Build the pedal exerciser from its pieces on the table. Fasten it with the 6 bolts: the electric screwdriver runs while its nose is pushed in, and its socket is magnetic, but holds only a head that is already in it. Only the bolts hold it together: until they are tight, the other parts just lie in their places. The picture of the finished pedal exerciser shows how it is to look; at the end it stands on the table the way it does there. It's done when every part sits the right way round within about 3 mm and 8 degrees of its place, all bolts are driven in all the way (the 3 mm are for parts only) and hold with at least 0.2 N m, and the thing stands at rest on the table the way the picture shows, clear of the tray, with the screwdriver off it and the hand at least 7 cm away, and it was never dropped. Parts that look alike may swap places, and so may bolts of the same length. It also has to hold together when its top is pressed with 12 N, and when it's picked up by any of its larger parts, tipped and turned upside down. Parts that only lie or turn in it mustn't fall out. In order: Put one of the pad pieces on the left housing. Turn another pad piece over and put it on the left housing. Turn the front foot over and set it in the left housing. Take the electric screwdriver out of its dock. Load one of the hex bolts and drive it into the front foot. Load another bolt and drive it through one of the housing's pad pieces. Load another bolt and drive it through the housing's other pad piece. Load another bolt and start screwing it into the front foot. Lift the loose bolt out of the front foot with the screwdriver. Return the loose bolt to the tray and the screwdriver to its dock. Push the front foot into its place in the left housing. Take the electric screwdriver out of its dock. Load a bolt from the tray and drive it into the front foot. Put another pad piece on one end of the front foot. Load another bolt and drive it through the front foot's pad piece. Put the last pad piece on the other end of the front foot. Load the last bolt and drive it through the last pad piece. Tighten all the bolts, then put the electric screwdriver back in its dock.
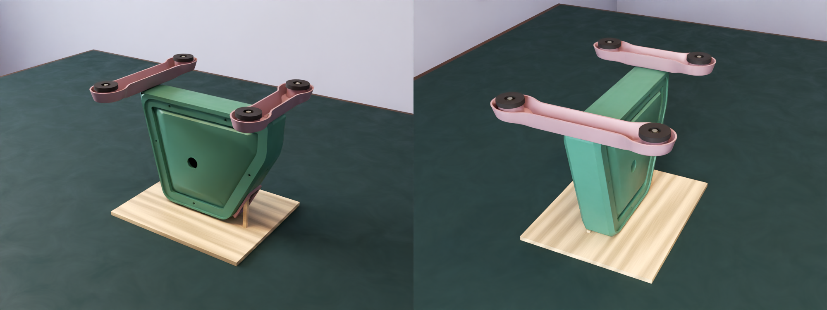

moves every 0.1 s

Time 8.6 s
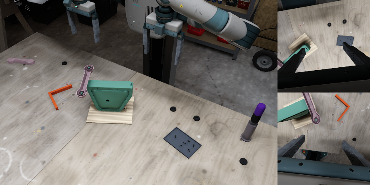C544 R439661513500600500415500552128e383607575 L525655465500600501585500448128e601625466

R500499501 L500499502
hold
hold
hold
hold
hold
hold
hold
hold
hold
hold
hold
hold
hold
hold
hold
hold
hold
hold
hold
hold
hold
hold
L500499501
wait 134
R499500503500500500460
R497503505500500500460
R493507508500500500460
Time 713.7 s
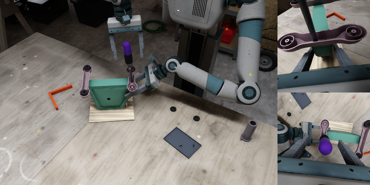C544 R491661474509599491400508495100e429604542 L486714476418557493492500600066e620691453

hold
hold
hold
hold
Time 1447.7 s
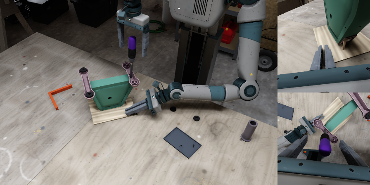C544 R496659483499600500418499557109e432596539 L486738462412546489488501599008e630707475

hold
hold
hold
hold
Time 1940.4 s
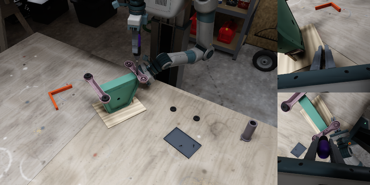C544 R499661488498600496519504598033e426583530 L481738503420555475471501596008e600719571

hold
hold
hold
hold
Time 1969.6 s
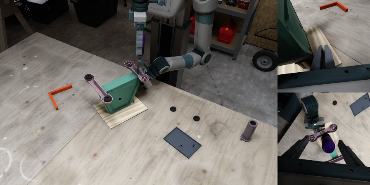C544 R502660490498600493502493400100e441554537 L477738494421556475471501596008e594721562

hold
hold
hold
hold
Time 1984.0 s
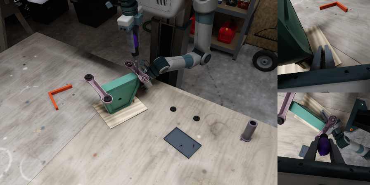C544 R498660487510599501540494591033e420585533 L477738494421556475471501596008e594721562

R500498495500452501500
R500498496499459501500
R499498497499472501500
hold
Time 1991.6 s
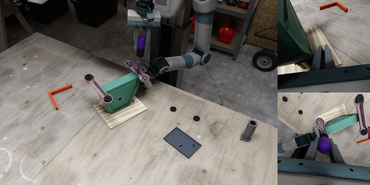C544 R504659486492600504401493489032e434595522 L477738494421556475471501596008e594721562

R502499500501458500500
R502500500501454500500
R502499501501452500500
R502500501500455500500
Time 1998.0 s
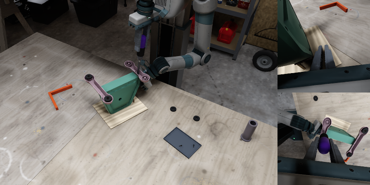C544 R504659487492600503431497428033e434597522 L477738494421556475471501596008e594721562

hold
hold
hold
hold
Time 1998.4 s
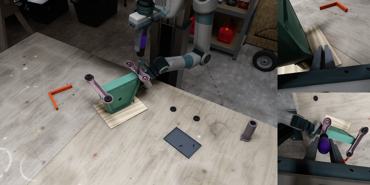C544 R504659487491600503431496428033e434597522 L477738494421556475471501596008e594721562

R503500501496499502500
R504500502496500503500
R505500503495499504500
R505501504494499504500
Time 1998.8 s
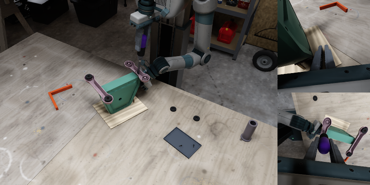C544 R505659488490599502431494428033e434596522 L477738494421556475471501596008e594721562

R505501505493499503500
R504502506493499503500
R503501504
hold
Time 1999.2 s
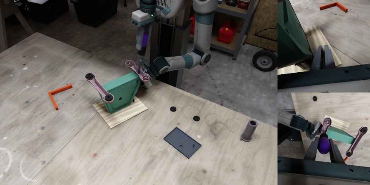C544 R505659489489599499431492428033e434596522 L477738494421556475471501596008e594721562

hold
hold
hold
hold
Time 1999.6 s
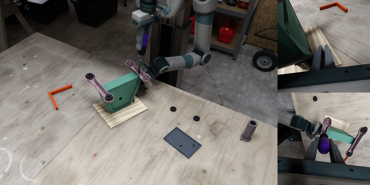C544 R505659489489599498431491428033e434596522 L477738494421556475471501596008e594721562

hold
hold
hold
hold
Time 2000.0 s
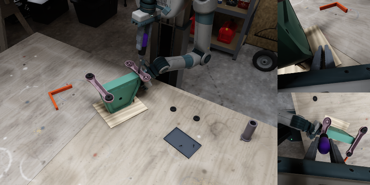C544 R506659489489599499431491428033e434596522 L477738494421556475471501596008e594721562

hold
hold
R501500499
hold
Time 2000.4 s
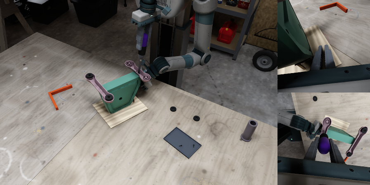C544 R506659489489599499431492428033e434596522 L477738494421556475471501596008e594721562

R500500499495500502500
hold
R500500500
hold
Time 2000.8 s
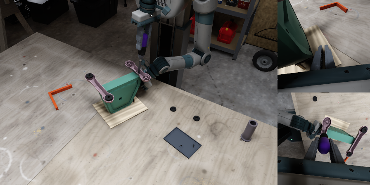C544 R505659489489599499431492428033e434596522 L477738494421556475471501596008e594721562

hold
hold
hold
hold
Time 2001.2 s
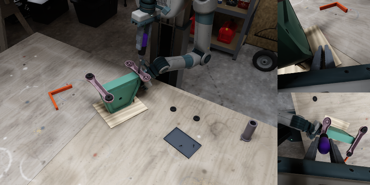C544 R505659490490599498431492428033e434596522 L477738494421556475471501596008e594721562

hold
hold
hold
hold
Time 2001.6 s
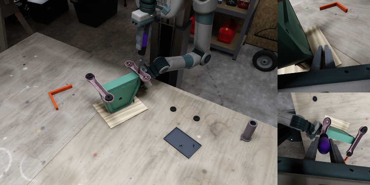C544 R505659490490599498431492428033e434596522 L477738494421556475471501596008e594721562

hold
hold
hold
hold
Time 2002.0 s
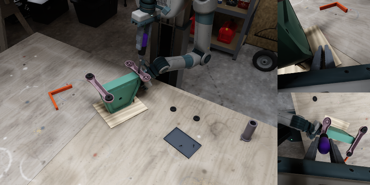C544 R505659490489599498431491428033e434596522 L477738494421556475471501596008e594721562

hold
hold
hold
hold
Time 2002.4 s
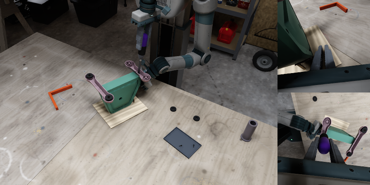C544 R505659489489599498431491428033e434596522 L477738494421556475471501596008e594721562

hold
R501500500
R501501500
R501499500
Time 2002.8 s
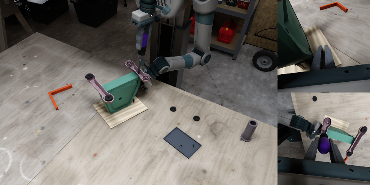C544 R505659490489599498431491428033e434596522 L477738494421556475471501596008e594721562

hold
R501499499
hold
hold
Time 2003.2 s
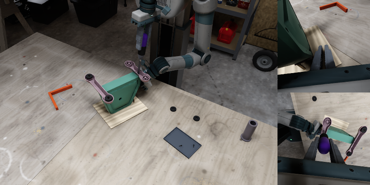C544 R505659489489599498431491428033e434595522 L477738494421556475471501596008e594721562

R502498499496499502500
hold
hold
R501499500
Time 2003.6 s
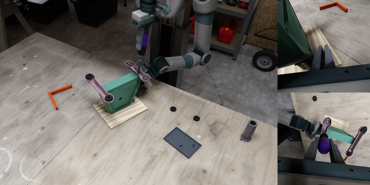C544 R505659489489599498431491428033e434595522 L477738494421556475471501596008e594721562

hold
hold
hold
hold
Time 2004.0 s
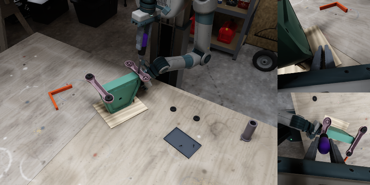C544 R505659489489599498431491428033e434596522 L477738494421556475471501596008e594721562

hold
hold
hold
hold
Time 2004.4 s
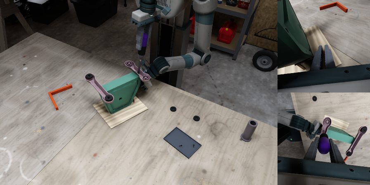C544 R505659489489599498431491428033e434595522 L477738494421556475471501596008e594721562

hold
R501499500
R501499501495499502500
R501499501494499501500
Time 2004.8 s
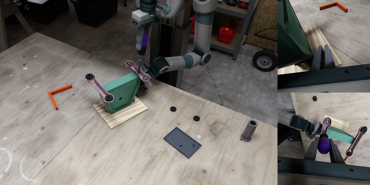C544 R505659490489599498431491428033e434596522 L477738494421556475471501596008e594721562

R500499502
R500498501
R500498501
R500498500494500502500
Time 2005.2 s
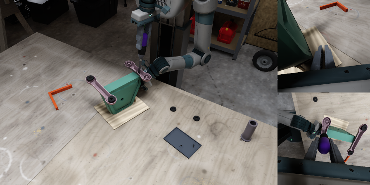C544 R505659490490599497431491428033e433596522 L477738494421556475471501596008e594721562

hold
hold
hold
R499498498
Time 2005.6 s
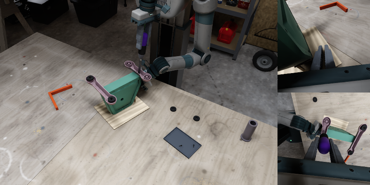C544 R505659491490599496431491428033e433596523 L477738494421556475471501596008e594721562

hold
hold
R499499498
hold
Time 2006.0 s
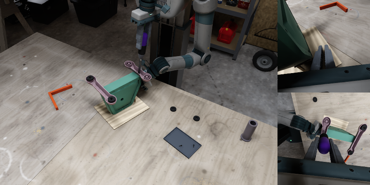C544 R505659491490599496431490428033e433596523 L477738494421556475471501596008e594721562

hold
R500499498
hold
hold
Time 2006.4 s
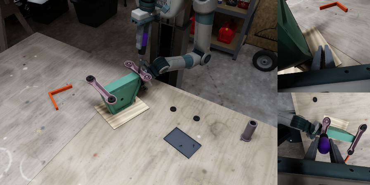C544 R505659491490599496431491428033e433596523 L477738494421556475471501596008e594721562

hold
hold
hold
hold
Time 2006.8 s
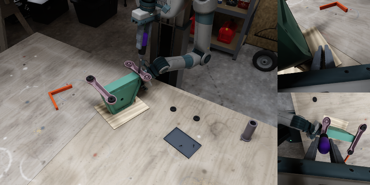C544 R506659491490599496431490428033e433595522 L477738494421556475471501596008e594721562

hold
hold
R499499498
hold
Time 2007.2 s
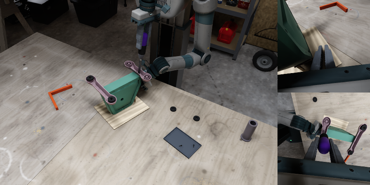C544 R505658491490599496431490428033e433595523 L477738494421556475471501596008e594721562

hold
hold
hold
hold
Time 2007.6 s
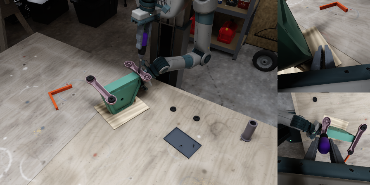C544 R505658491490599496431490428033e433595522 L477738494421556475471501596008e594721562

R499500498
R499499498
hold
R499500498
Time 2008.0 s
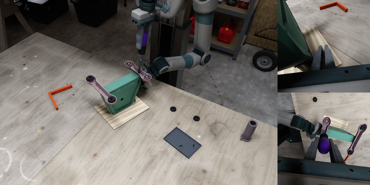C544 R505658491490599496431490428033e433595523 L477738494421556475471501596008e594721562

R499499498
hold
hold
R498499500494499501500
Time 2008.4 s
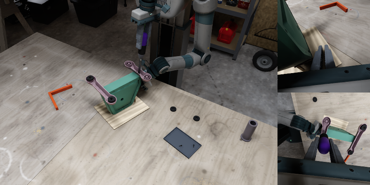C544 R505658491490599496431490428032e433595523 L477738494421556475471501596008e594721562

R496499502493499500500
R493499503492499498500
R492498504491499497500
R491498503492500496500
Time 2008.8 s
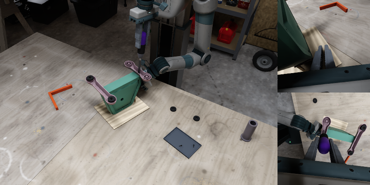C544 R504658492493599493431490428033e429596524 L477738494421556475471500596008e594721562

R490498503492500496500
R492499501493500497500
hold
hold
